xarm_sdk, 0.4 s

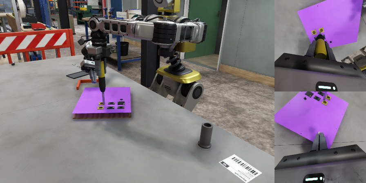R 433 -147 78, 16 72 -68, 94 9 32, 2. L 477 71 196, 0 0 -100, -86 -51 0, 30. Base. Camera 837 921 485, -50 -77 -39, -84 55 0
right.set_servo_cartesian([433.3, -147.3, 78.2, 154.6, -41.3, 113.1])
right.set_gripper_position(14)
left.set_servo_cartesian([477.4, 71.0, 196.3, -179.8, 0.2, -59.5])
left.set_gripper_position(234)
base.move(0.0, 0.0, 0.0)

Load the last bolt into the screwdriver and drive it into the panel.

right.set_servo_cartesian([442.0, -88.4, 80.1, 159.7, -52.4, 106.7])
right.set_gripper_position(0)
left.set_servo_cartesian([477.4, 70.8, 192.2, -180.1, 0.2, -60.2])
left.set_gripper_position(158)
base.move(-0.2, 0.0, 0.0)
